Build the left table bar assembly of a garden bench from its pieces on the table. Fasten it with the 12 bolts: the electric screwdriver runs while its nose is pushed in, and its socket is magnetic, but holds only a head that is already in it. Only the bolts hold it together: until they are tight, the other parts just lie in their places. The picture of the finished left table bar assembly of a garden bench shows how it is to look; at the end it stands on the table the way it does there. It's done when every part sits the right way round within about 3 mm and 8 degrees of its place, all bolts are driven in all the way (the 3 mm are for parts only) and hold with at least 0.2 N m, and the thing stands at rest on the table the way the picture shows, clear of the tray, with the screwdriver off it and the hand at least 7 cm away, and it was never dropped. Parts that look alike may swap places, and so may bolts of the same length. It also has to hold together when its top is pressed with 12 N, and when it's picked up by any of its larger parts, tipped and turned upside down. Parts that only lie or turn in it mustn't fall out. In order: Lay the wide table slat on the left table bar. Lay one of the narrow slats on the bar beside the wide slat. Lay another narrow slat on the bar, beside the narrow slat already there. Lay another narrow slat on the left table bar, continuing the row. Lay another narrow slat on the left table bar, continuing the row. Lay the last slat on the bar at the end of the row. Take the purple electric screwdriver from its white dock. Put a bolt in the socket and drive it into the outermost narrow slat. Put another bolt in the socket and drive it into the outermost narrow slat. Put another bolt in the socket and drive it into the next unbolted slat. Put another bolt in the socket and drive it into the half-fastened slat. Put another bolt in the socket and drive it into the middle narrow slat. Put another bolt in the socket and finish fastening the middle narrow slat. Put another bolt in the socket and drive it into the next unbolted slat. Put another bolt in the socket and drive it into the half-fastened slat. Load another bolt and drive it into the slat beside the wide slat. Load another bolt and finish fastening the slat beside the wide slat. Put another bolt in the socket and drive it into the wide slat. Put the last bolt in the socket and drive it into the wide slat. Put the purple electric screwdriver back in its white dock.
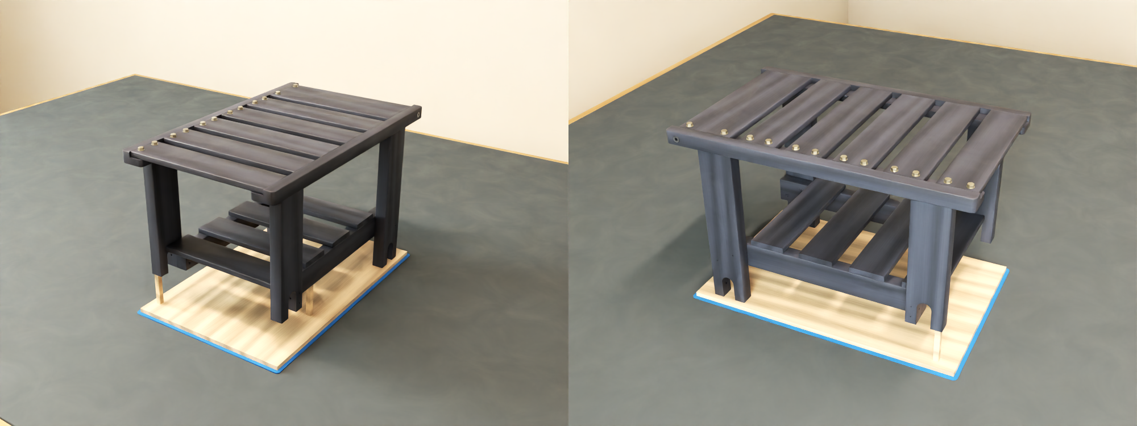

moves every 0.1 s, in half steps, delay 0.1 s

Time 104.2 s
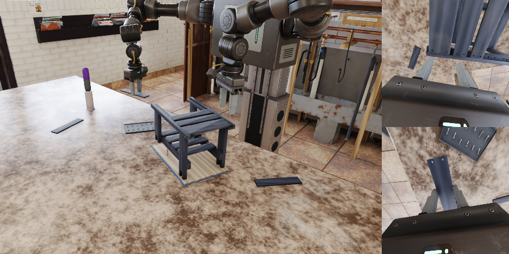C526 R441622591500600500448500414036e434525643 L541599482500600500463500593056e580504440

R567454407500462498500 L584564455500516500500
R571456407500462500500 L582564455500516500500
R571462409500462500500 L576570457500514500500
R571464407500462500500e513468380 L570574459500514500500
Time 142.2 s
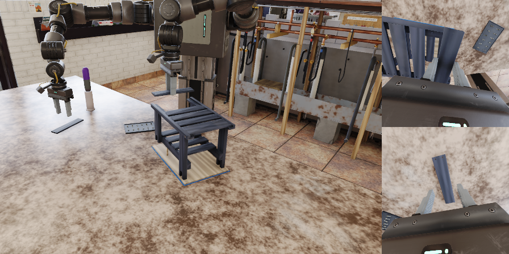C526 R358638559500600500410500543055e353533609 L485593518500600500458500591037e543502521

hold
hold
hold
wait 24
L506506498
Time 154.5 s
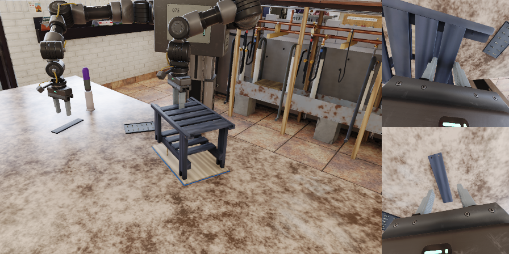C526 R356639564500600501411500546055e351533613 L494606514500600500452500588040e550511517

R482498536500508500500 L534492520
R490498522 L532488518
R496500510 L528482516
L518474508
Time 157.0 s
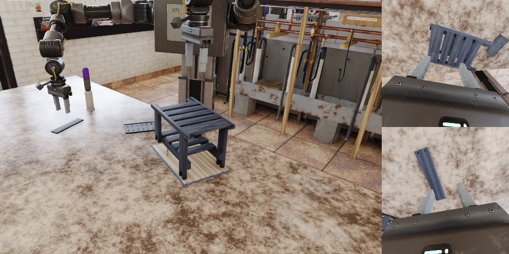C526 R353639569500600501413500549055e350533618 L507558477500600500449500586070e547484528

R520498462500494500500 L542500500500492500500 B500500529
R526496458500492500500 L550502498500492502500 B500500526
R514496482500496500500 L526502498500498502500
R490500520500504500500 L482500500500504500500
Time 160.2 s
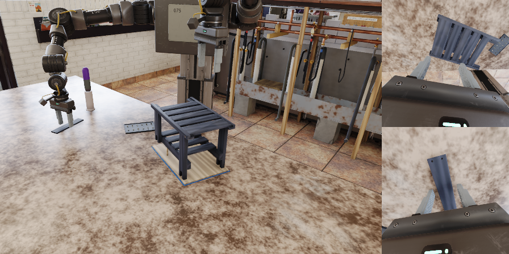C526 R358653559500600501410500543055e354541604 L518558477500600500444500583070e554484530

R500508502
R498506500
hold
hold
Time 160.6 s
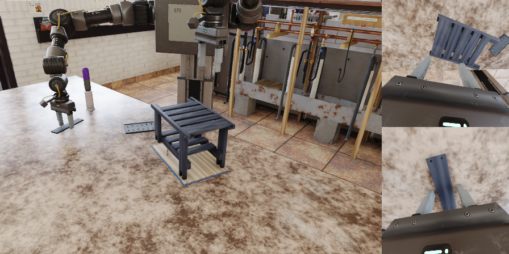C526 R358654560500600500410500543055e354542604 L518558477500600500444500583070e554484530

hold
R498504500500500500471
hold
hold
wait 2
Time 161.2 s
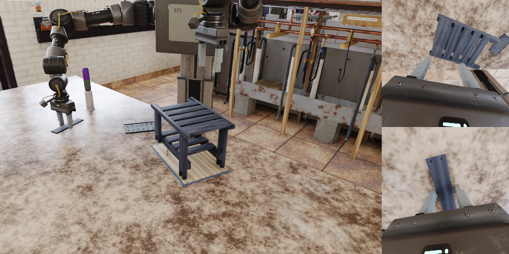C526 R358654560500600500410500543037e354542604 L518558477500600500444500583070e554484530

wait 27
R500496498
R502482498500498500500
R516460496500490500500
R542438492500478500500
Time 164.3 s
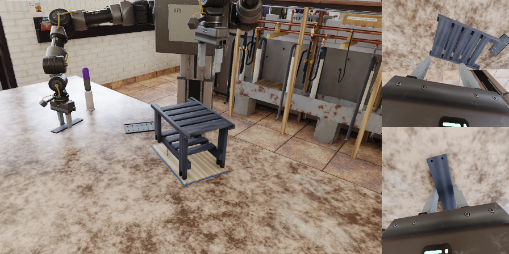C526 R358653559500600500409500542036e354540605 L518558477500600500444500583070e554484530

R570430487500468500500
R588434483502460500500e508464474
R602442479502454500500 Le502500500
R606448475502450500500e523470446
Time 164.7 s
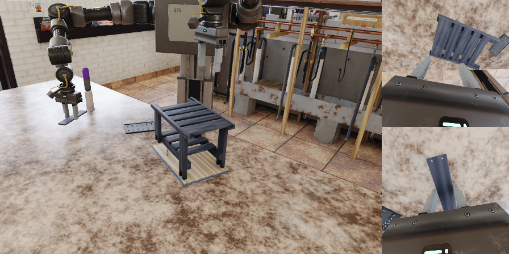C526 R372639556500600500402500521036e354533601 L518557477500600500444500583070e554484530

R606454477500446500500 Le498506502
R608450473500442498500e533466432 L500496500
R606458479502438500500
R606452475502436500500
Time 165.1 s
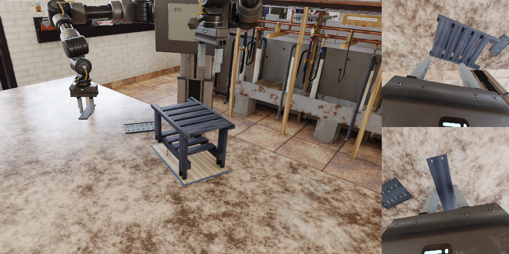C526 R393630551500600500401500483036e360528589 L518558477500600500444500583070e554484530

R610460477502434500500
R610460473500434498500e561470423
R608458473500434498500
R608456475500432500500
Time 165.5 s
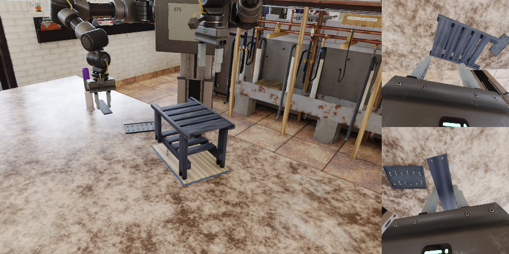C526 R414622546500600500419500441036e372522573 L518558477500600500444500583070e554484529

R608454477500432500500
R608456475500432500500
R608456471500434500500e589462441
R608456471500434500500
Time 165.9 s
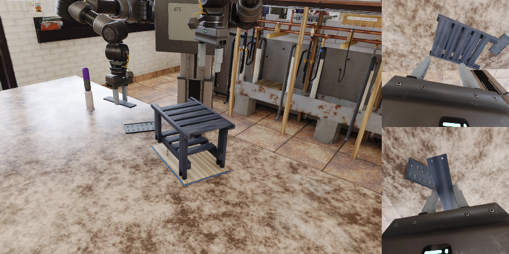C526 R432614541499600500449500414036e383518563 L518558477500600500444500583070e554484529

R608452471500436500500
R606452471500438498500
R604458471500440498500
R606460471500442500500
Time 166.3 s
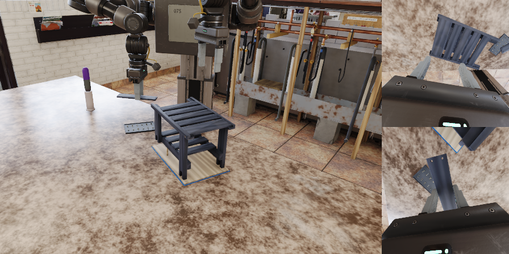C526 R456604534500600500496500400036e406509551 L518558477500600500444500583070e554485530

R608462471500448500500e606464473
R612464473500450500500
R608474475500456500500
R602490477500462500500
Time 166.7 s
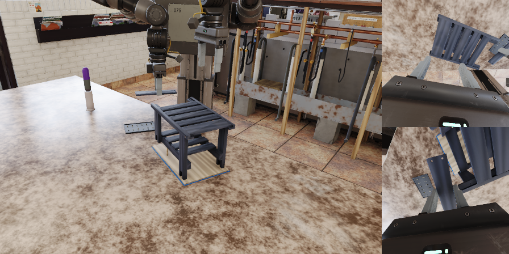C526 R477597528499600500532501405036e427503546 L518558477500600500444500583070e554484530

R576504481498472498500
R544520488498482498500
R514522496
R502514498500498500500
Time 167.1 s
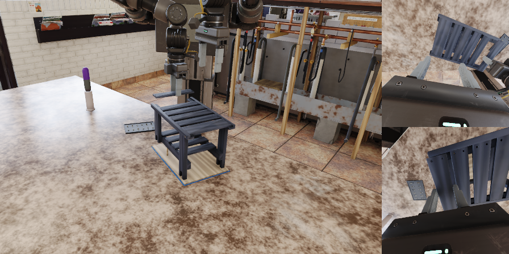C526 R491598525500600500548500412036e438505544 L518558477499600500444500583070e554484530

hold
R500500502
hold
hold
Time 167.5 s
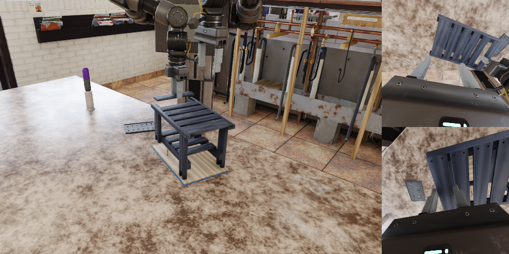C526 R491599525500600500548500412036e438505544 L518558477500600500444500583070e554484530

hold
hold
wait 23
R498504500
R496512500498500504500
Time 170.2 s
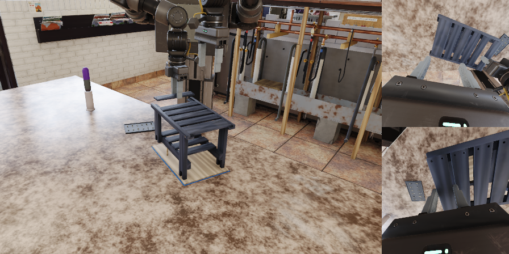C526 R491600525500600500548500412036e438506544 L518558477500600500444500583070e554484530

R494520500496500506500
R494522500496500506500
R494520502496500504500
R496514502
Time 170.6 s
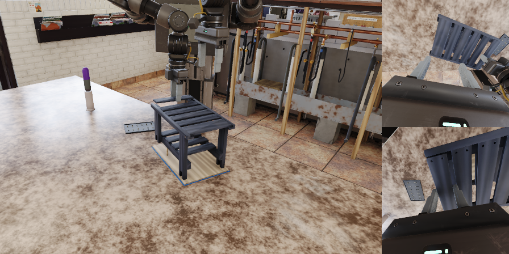C526 R489604525496600498548500412036e440508544 L518558477500600500444500583070e554484530

R500510504
R502508504
R504506504
R506504502
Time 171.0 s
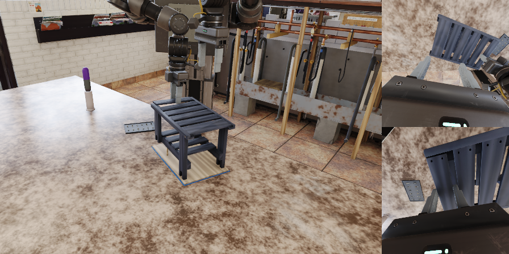C526 R490605525496600497548500412037e440509543 L518558477500600500444500583070e554484530

R506502502500500502500
R506500504
R506500504500500500500
R506502504502500496500
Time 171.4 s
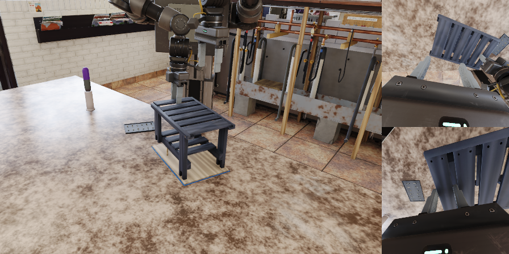C526 R490606526495600497548500412036e441509543 L518558477500600500444500583070e554484530

R506502502504500494500
R504502502504500492500
R504502502504500494500
R504502500
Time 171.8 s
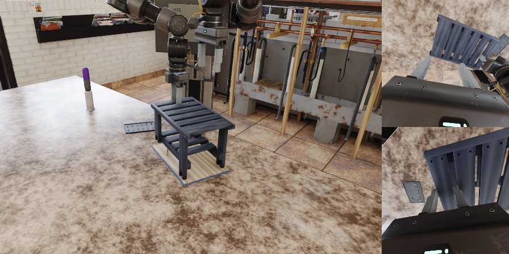C526 R490606525499600499548500412037e439510543 L518558477500600500444500583070e554484530

R504502498
R504502498
R504502496
R504502494
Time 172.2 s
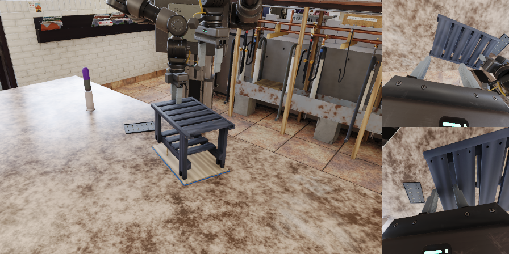C526 R490606525499600500548501412036e439510543 L518558477500600500444500583070e554484530

hold
R502502498
R500504500500500496514
R500504500500500498503
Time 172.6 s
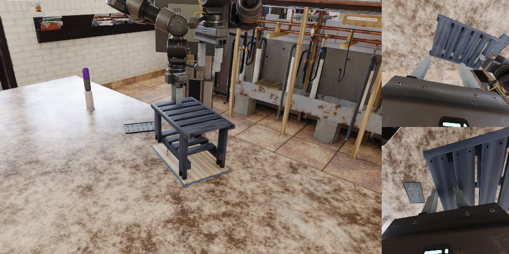C526 R490606525499600500548501412037e438510543 L518558477500600500444500583070e554484530

hold
hold
hold
hold
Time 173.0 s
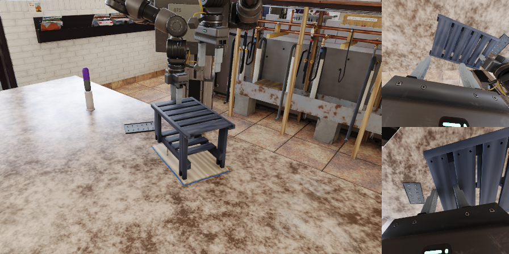C526 R490607525500600500548500412039e438511543 L518558477500600500444500583070e554484530

hold
hold
hold
hold
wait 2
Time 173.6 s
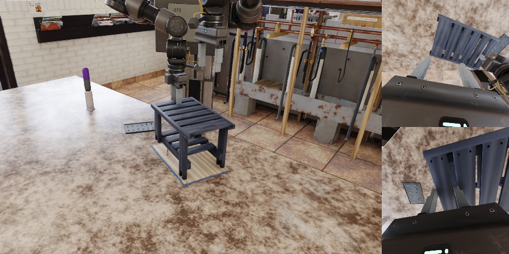C526 R490607525500600500548501412039e438511543 L518558477500600500444500583070e554484530

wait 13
R498500498
R492498496
R482496490
R474494484
R468492482
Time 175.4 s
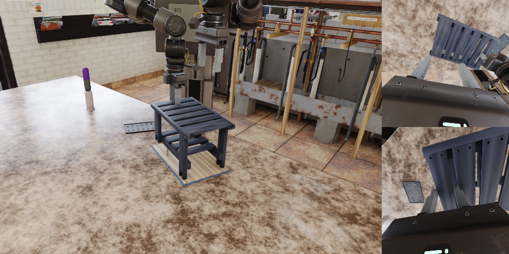C526 R487606524500600500548501412039e436510543 L518558477500600500444500583070e554484530

R464490480
R466486482
R472480486
R490474496
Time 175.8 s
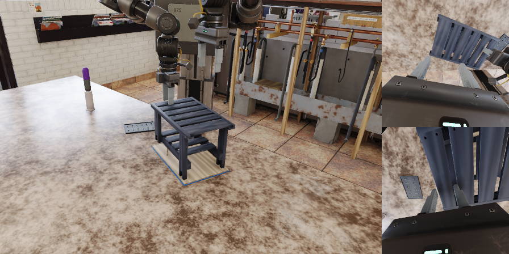C526 R481604520500600500548500412039e431508544 L518558477500600500444500583070e554484530

R512472508
R536478518
R552488526
R544498524
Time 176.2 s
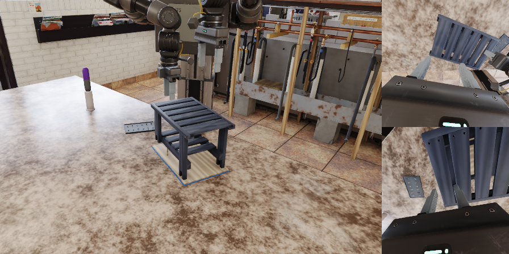C526 R486599523500600500548500412039e434505545 L518558477500600500444500583070e554484530

hold
R504500504
hold
hold
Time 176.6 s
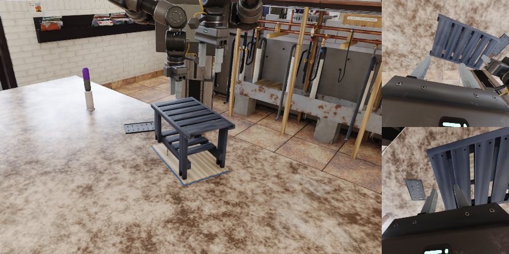C526 R489599525500600500548500412039e437505544 L518558477500600500444500583070e554484530

hold
hold
hold
hold
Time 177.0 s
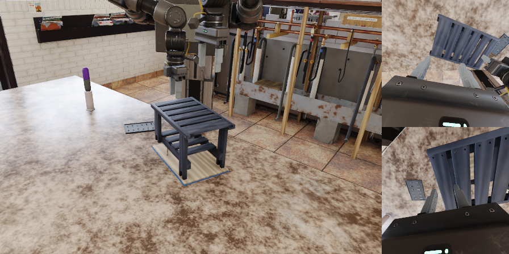C526 R489599525500600500548500412039e437505544 L518558477500600500444500583070e554484530

hold
R500500500
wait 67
R498498502 L498502502
R494490506500506500500 L490508508
